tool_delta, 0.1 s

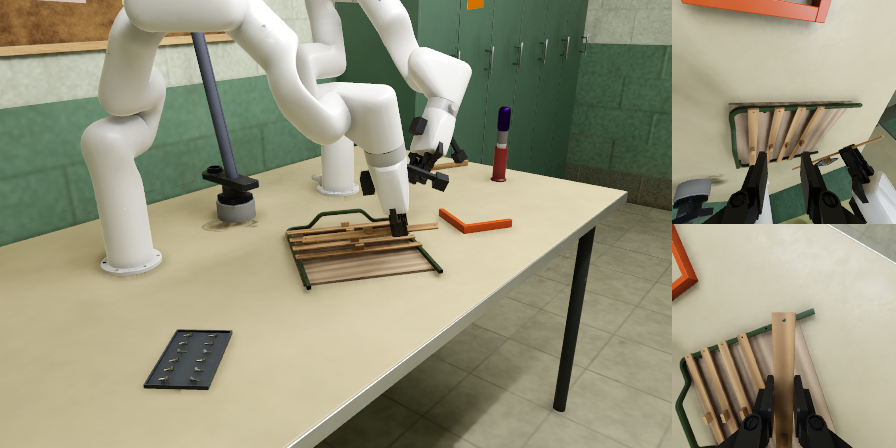R 118 404 1025, 20 95 22, -12 25 -96, 18. L 186 369 1248, -37 83 -41, 40 -26 -88, 34. Camera 512, -1 37 93, 100 2 0

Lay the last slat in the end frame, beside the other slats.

R492485520483485473482 L535468477503506465500
